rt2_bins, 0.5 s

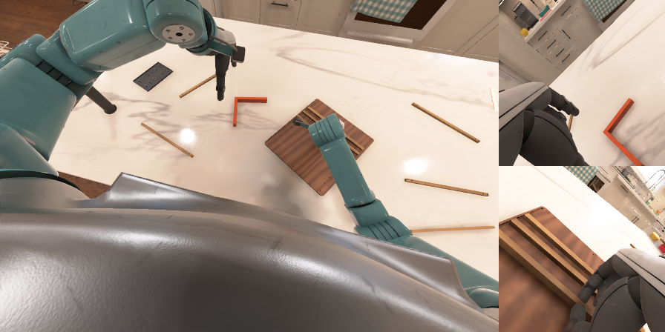R 511 -172 8, 7 -5 -100, 81 -58 8, 0, tips 18 36 106, 19 54 108, 7 44 69. L 471 159 233, 0 0 -100, -100 0 0, 72, tips 15 12 123, 15 -105 124, 6 -44 74. Base. Head 15 69. Camera 134 14 547, 35 9 -93, 25 -97 0

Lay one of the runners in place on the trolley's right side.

0 127 128 126 128 128 129 255 127 127 128 128 128 128 128 128 128 128 128 128 128 128 128 65 128 128 128 128 128 128 128 128 128 128 128 128 128 128
